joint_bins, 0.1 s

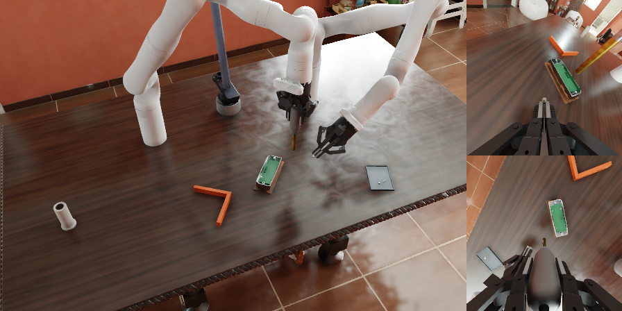R joints 41 36 -12 66 7 79 -109, 432 77 259, 0 0 -100, -83 -56 0, 35. L joints -49 66 -54 119 -17 21 85, 451 167 81, 7 -81 -58, -84 -36 40, 2. Camera 1359 -447 1132, -68 23 -70, 36 93 -4

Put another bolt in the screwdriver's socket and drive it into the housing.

128 128 128 128 128 128 128 76 125 138 122 131 140 122 144 0
